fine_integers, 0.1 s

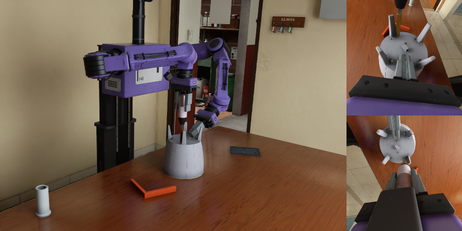R 488 -196 293, 0 0 -100, 100 2 0, 35. L 475 -100 160, -14 -81 -57, -99 17 0, 2. Base. Camera 1288 -1297 619, -59 77 -26, 79 62 4
48760,-19644,29279,21985,22427,-71,3544,47527,-9952,15971,14741,-17473,7736,185,0,0,0

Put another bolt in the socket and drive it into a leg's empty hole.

48737,-19562,30162,21976,22420,-63,2560,47473,-9927,15732,14775,-17498,7689,593,0,0,1
